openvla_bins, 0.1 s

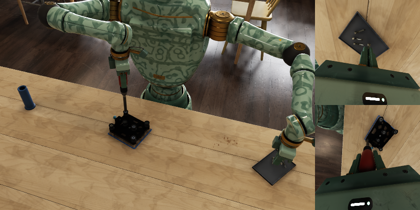R -135 -93 1074, -2 71 71, 22 69 -69, 34. L 449 210 1027, -5 70 71, -37 65 -67, 3. Base. Camera 917, 2 -71 -71

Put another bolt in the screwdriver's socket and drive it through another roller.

128 128 128 128 128 128 0 117 124 129 128 135 147 0 128 128 128
